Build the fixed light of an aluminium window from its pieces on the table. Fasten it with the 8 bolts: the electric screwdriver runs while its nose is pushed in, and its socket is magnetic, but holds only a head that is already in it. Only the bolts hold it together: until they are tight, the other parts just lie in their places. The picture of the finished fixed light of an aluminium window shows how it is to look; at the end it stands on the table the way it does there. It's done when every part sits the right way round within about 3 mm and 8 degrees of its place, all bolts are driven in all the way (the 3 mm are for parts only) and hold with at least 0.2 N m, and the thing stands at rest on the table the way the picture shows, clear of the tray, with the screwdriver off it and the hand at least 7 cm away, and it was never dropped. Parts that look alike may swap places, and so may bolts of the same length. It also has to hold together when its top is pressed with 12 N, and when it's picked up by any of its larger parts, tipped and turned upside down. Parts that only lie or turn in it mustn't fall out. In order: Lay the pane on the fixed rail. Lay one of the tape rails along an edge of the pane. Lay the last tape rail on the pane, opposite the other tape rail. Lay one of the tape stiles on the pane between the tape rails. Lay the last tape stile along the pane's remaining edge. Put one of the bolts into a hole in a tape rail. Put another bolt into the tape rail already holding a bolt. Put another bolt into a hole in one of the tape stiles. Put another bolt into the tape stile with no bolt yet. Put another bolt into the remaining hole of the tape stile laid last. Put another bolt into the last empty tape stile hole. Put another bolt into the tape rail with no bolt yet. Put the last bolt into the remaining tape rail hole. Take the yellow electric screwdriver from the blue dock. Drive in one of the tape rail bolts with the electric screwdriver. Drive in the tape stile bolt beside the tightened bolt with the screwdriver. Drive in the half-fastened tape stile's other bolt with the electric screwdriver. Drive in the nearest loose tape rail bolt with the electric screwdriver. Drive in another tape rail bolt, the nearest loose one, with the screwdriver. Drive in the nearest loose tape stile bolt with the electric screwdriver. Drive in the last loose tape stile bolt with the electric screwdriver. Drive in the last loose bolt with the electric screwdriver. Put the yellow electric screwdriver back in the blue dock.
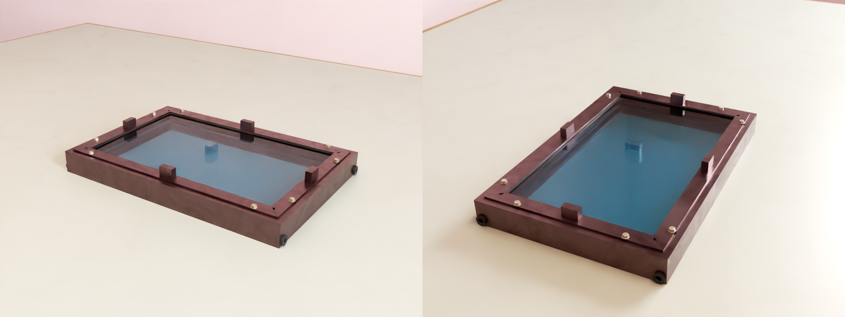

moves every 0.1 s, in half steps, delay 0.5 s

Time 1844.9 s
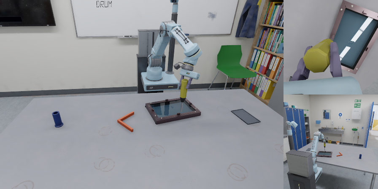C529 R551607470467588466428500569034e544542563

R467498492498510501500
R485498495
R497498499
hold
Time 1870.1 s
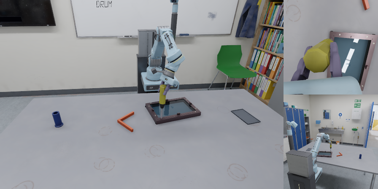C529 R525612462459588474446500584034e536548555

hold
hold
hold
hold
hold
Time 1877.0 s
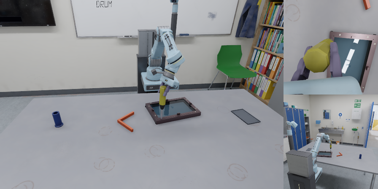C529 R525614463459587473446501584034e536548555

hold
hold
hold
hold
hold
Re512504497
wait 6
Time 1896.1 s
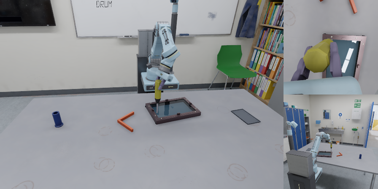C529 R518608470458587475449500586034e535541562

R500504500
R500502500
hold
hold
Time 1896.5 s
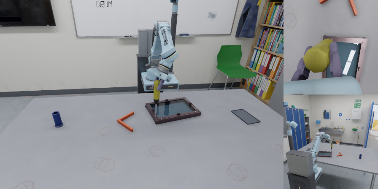C529 R517609471458586472449503586034e534540563

hold
hold
hold
hold
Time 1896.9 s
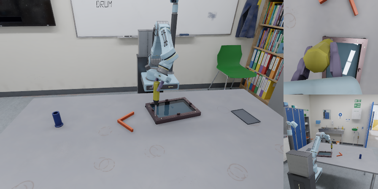C529 R516610471458586472449503586034e534541562

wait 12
R500500500497500499500
R500502500
R501502502
R501502502
R501502502
R500502500
hold
hold
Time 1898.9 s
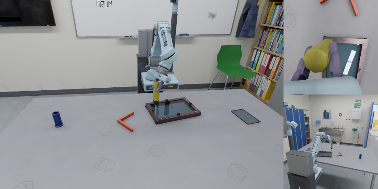C529 R516611471458586471449504586034e534541563

R499504498502500499500
R499504496
R498502494504500499500
R500500494
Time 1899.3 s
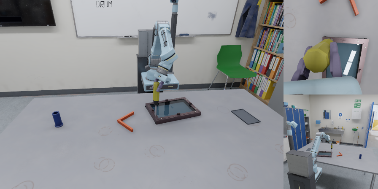C529 R516611471458586471449504586034e534541563

R500500494503500501500
R500498496502500499500
R499498498502500499500
R499498498
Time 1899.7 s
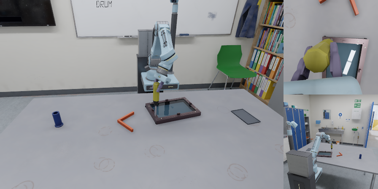C529 R516612470459587473449502586034e534541562

hold
R502496499
hold
hold
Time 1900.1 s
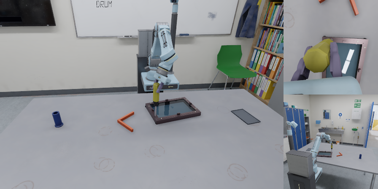C529 R516612469459587475449501586034e534543560

hold
hold
hold
hold
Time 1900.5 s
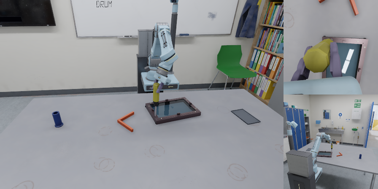C529 R516612469458587475449500586034e534543560

hold
R500498500
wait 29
R500500500
R501506502
R501510502
R500510500
hold
R500508500
hold
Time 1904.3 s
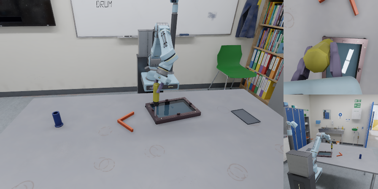C529 R516612469458587475449500586034e534543560

R500508500
hold
R499510498
hold
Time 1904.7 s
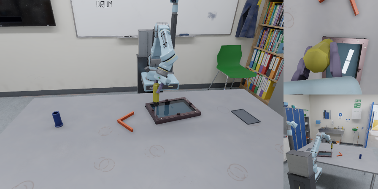C529 R516613469458587474449501586034e534543560

hold
hold
R500508500
hold
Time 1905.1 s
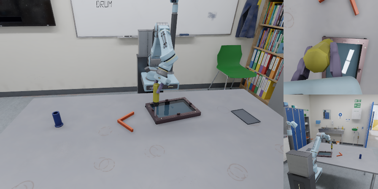C529 R516613469458587474449501586034e534543560

R500508500
R500510500
hold
hold
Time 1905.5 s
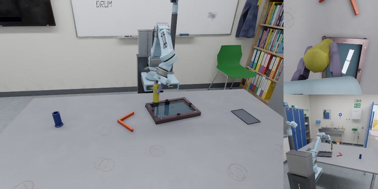C529 R516613469458587474449501586034e534543560

hold
hold
R499510498
hold
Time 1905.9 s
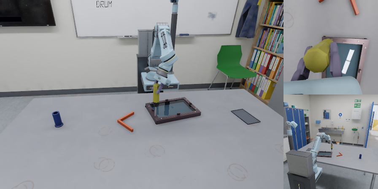C529 R516613469458587474449501586034e534543560

hold
hold
hold
R500510500
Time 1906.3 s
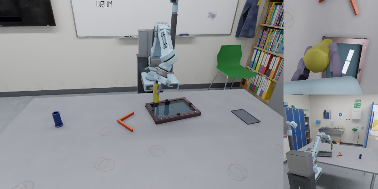C529 R516613469458587474449501586034e534543560

hold
hold
hold
hold
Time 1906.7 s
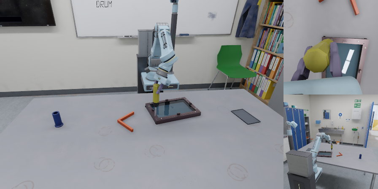C529 R516614469458587474449501586034e534543560

R500510500
hold
hold
hold
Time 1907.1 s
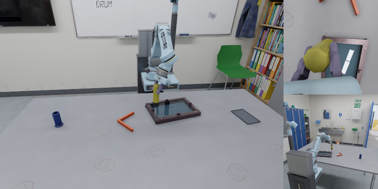C529 R516614469458587474449501586034e534543560

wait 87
R499506498
R499498498
R500484500
R500466500
R500454500
R501458502
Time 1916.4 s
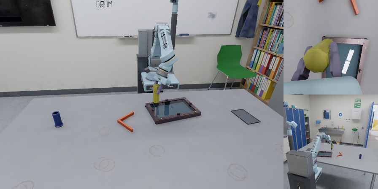C529 R516614469458587474449501586034e534543560

R500474500
hold
R500496500
hold
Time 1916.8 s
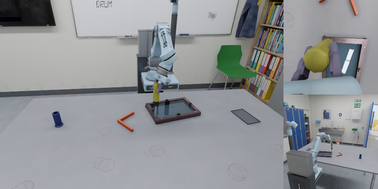C529 R516607469458587475449500586034e534542561

hold
hold
hold
hold
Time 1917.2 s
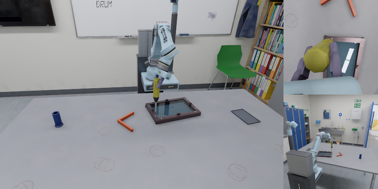C529 R516604469458587475449500586034e534541562

B500499500
B500495500
B500486500
B499476500
B499467500
B500459500
B499452500
B499445500
B499440501
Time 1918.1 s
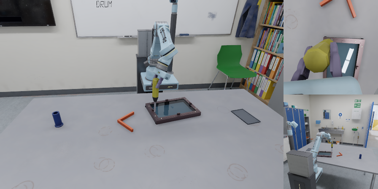C529 R511605469458587475449500586034e528541561

B498437501
B499435500
B499434500
B498434500
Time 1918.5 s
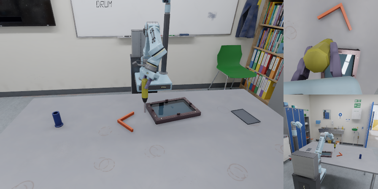C529 R494604467458587475449500586034e508541559

B499436500
B499438500
B499442501
B499447501
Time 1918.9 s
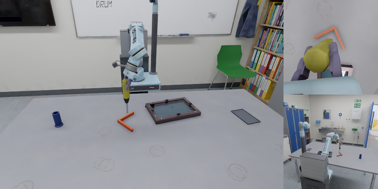C529 R466604464458587475449500586034e480541557

B499455500
B499462500
B499471500
B500479500
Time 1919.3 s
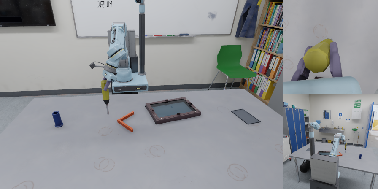C529 R435604462459587475449500586034e453541554

B500489500
hold
hold
hold
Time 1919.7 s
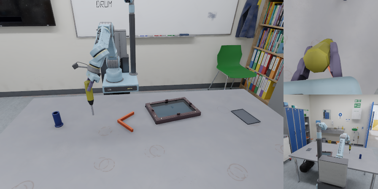C529 R420605460459587475449500586034e436541553

hold
hold
hold
hold
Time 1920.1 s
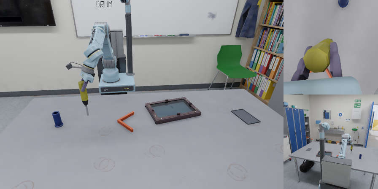C529 R415604460459587475449500586034e433541552

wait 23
R494488500
R483474500500498500500
R468462500
R456454498499496498500
R442454495
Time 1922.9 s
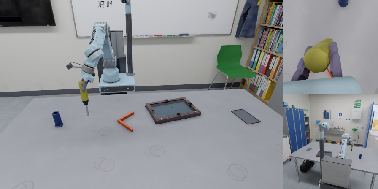C529 R415604460459587475448500586034e433541552

R427454494498496501500
R420462493498496501500
R419466495500496500500
R417474496500494500500
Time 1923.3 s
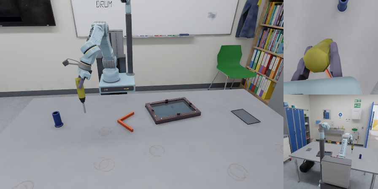C529 R409598459460588474447500585034e429540553

R414482495500494500500
R421494495500496500500
R429506494500496500500
R445512496
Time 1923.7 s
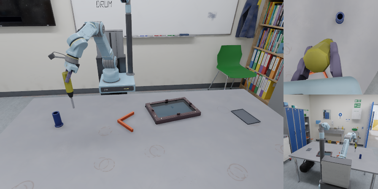C529 R393589458460588473444501583034e421541553

R461512498498498501500
R481508501
hold
R501496502
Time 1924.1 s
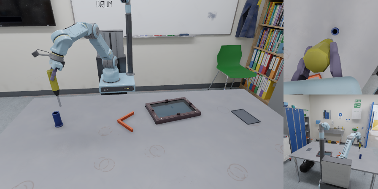C529 R375588457462588472441500581034e412544551

hold
hold
hold
R500498500
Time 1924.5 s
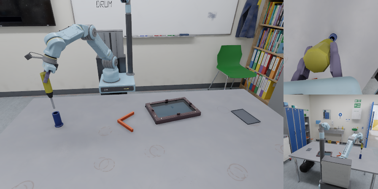C529 R370591456461587471440501580034e409545551

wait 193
R502506499
R502518499
R502534499
R500544500
R502550499
R503554501
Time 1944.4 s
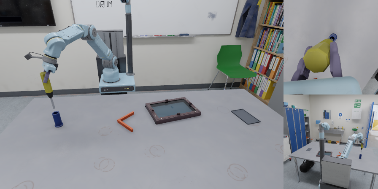C529 R370591456461587471440501580034e409545551

R503554503
R503554503
R503550501
R500542500
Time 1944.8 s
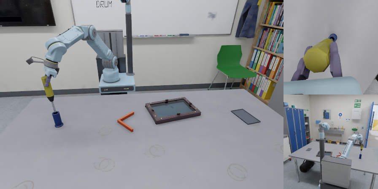C529 R370601456461587471441501580034e409546550

R500528500
R501520502
R501512502
R500506500
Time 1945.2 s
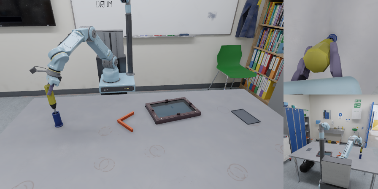C529 R370613456461587471441501580034e409548548

hold
hold
hold
hold
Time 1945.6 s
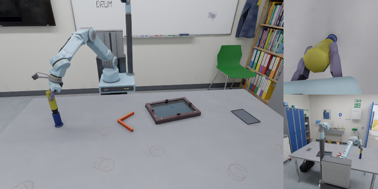C529 R370618456461587471441501580034e409549547

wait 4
R500500500499500498518
hold
hold
hold
R499498503
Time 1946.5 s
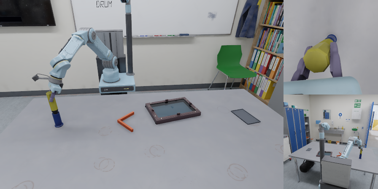C529 R370619456461587471441500580034e409549547

R499490509
R501476513
R504462511
R507452508
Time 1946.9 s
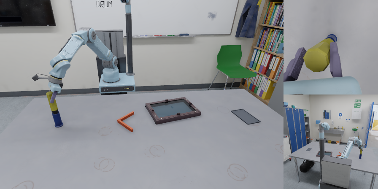C529 R370619456462588471441501580053e408549547

R509452507
R509452507
R510452509
R511452511
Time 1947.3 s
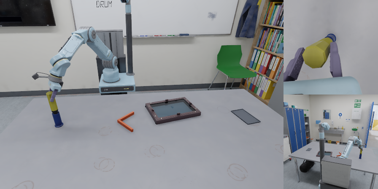C529 R370614458462588471441501580053e409546549

R510460509
R507472506
hold
R500496500
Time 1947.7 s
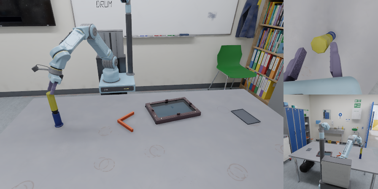C529 R372603460462588471441501580053e410543553

hold
hold
hold
hold
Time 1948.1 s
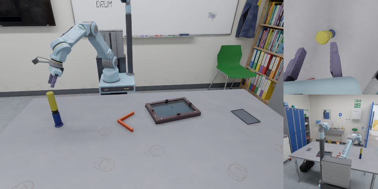C529 R374597462462588471440501580053e411540555

hold
hold
hold
hold
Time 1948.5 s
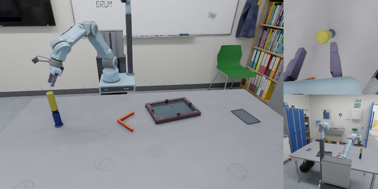C529 R374597461462588471441501580053e411541555

hold
hold
hold
hold
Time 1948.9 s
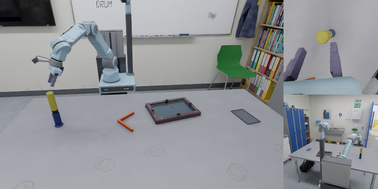C529 R374597461462588471441501580053e411541555

hold
hold
hold
hold
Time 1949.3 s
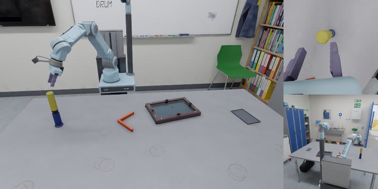C529 R374597461462588471441501580053e411541555

done
